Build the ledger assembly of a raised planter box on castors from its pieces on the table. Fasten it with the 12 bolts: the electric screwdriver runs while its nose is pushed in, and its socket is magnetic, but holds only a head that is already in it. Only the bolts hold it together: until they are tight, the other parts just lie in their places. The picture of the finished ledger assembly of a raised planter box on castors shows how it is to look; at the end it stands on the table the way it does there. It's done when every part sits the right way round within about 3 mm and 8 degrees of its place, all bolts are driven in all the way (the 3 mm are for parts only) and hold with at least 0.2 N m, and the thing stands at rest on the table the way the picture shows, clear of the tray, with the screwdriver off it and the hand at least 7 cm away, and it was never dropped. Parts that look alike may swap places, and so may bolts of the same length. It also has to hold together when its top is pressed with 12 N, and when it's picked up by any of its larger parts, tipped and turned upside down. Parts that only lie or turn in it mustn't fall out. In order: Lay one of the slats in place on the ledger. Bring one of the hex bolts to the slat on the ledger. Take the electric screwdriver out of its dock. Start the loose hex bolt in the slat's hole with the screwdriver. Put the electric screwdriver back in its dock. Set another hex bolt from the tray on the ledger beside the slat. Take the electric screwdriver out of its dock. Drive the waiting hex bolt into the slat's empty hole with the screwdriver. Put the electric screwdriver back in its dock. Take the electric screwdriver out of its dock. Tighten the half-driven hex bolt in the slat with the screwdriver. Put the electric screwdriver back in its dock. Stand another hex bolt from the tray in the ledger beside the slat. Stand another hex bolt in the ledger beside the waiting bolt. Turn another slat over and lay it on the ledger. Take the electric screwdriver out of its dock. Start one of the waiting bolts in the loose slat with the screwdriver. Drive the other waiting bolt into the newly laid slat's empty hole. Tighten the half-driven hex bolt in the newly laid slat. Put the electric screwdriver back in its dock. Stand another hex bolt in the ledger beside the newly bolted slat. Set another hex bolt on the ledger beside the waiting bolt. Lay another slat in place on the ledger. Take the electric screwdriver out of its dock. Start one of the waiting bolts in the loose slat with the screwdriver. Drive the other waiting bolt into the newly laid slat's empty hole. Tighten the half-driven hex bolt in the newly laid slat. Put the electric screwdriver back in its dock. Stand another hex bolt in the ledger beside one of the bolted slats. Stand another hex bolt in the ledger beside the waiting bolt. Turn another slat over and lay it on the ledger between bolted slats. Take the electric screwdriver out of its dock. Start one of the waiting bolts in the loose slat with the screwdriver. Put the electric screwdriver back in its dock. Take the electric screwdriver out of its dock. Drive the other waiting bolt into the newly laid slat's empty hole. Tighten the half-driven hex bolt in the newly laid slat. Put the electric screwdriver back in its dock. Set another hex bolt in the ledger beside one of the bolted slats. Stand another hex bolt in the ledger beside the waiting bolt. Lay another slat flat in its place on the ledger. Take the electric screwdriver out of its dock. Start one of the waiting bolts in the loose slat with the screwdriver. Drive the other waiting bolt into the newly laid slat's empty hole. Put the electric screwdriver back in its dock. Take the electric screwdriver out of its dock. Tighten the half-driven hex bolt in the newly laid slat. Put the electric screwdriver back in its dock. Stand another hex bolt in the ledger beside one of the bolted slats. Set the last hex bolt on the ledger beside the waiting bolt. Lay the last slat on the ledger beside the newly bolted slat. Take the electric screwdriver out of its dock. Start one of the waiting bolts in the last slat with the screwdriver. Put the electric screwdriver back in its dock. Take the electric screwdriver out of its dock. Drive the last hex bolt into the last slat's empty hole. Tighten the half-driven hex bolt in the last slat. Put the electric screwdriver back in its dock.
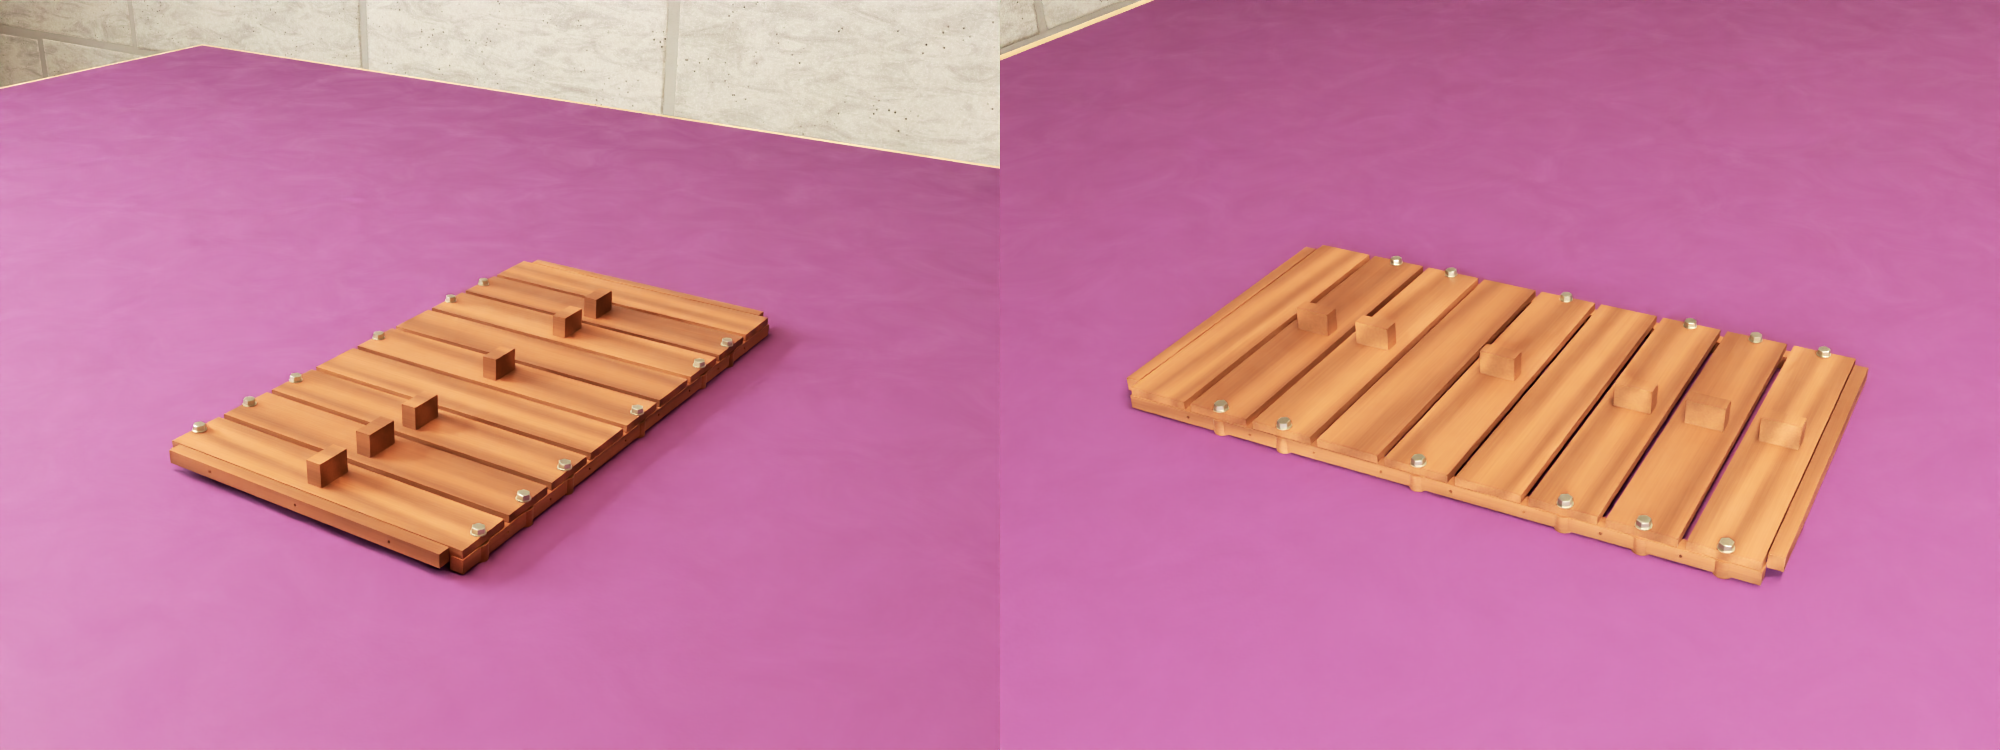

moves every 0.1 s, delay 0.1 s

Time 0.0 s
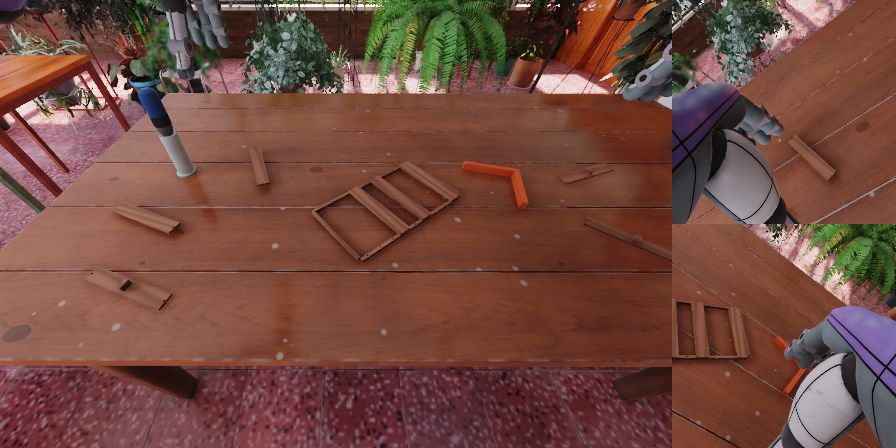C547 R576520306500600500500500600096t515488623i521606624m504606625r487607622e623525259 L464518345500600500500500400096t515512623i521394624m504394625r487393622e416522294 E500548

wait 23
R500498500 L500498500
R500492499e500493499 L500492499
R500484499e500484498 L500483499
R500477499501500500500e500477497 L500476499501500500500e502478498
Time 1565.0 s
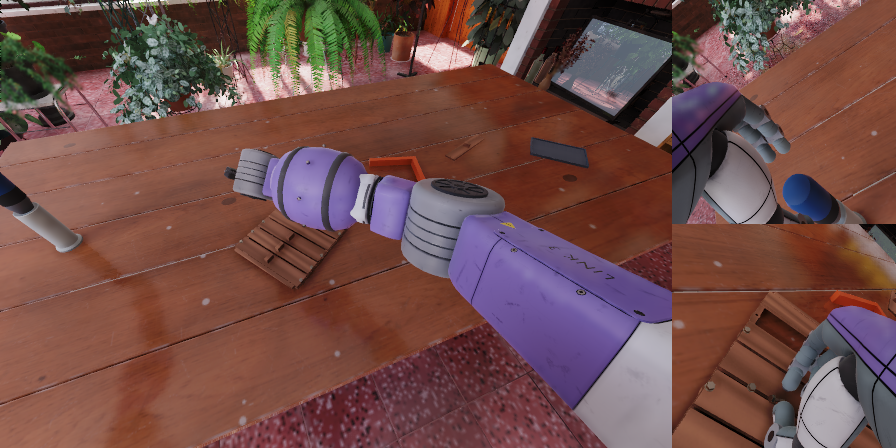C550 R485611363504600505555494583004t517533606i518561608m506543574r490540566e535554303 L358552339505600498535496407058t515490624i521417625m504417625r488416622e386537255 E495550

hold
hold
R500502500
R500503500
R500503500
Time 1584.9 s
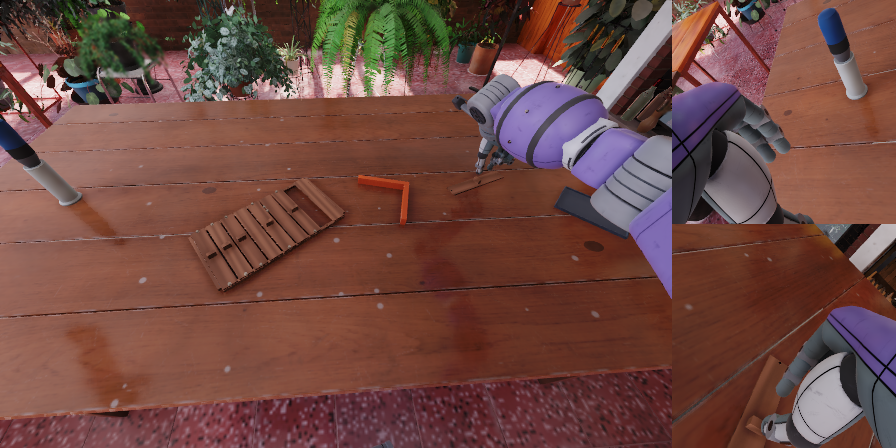C550 R599602391500600500591500541009t515529625i516564625m506544574r490540566e592544307 L338553303505600499556496417058t515490624i521417625m504417625r488416622e384538228 E482550

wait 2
R499502499
R498505499
R498506499500499500500
R498505499
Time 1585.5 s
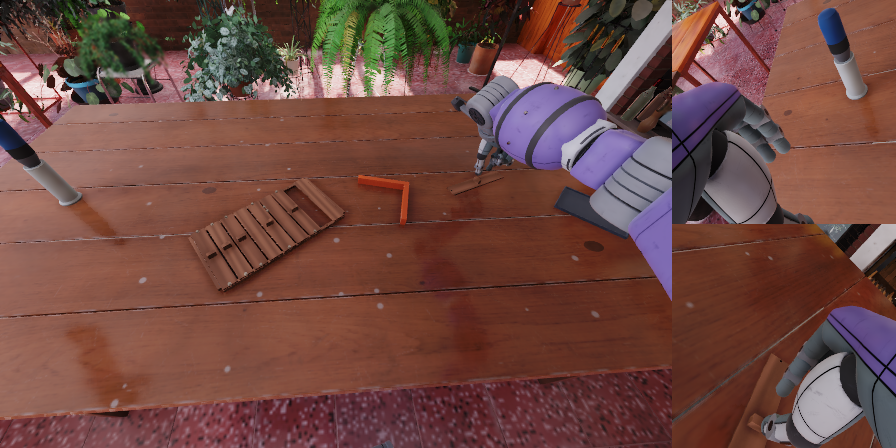C550 R598603391500600500591500541009t515529625i516564625m506544574r490540566e592545307 L338553303505600499556496417058t515490624i521417625m504417625r488416622e384538228 E482550

R498504499
R498505499
R498505499
R498505499
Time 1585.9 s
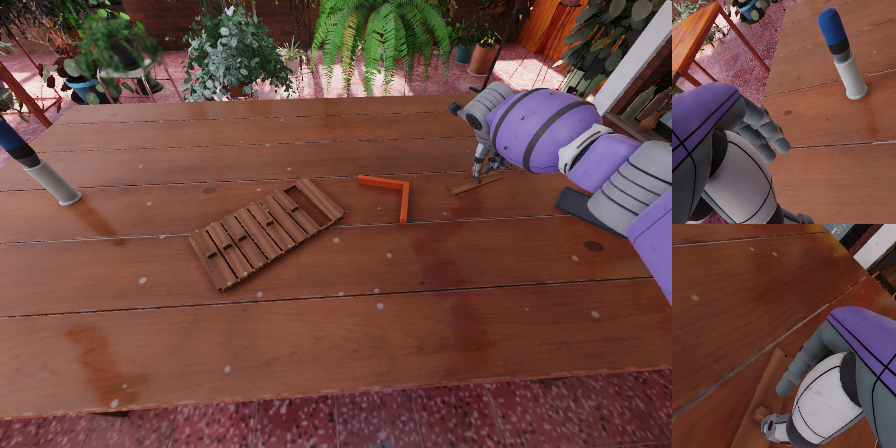C550 R597605390500600500591500542009t515529625i516564625m506544574r490540566e592546307 L338553303505600499556496417058t515490624i521417625m504417625r488416622e384538228 E482550

R497504499
R497504499
R498505500
R499505500
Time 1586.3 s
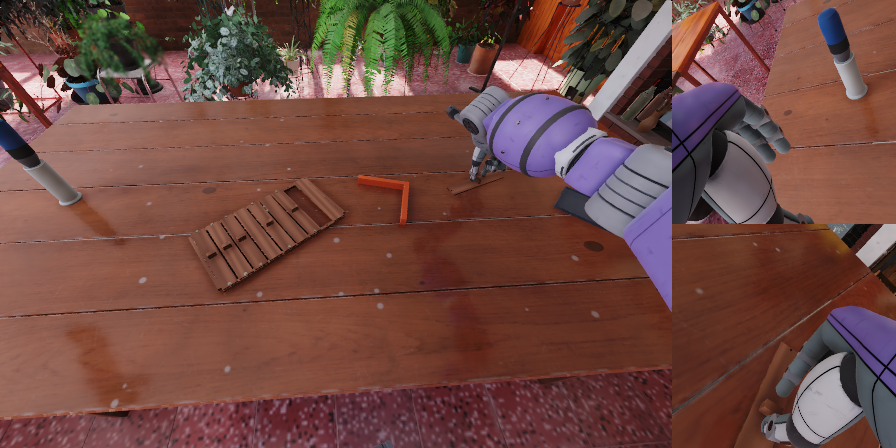C550 R596607390500600500591500542009t515529625i516564625m506544574r490540566e592546307 L338553303505600499556496417058t515490624i521417625m504417625r488416622e384538228 E482550

R500505499
R500505499
R500506500
R500505500
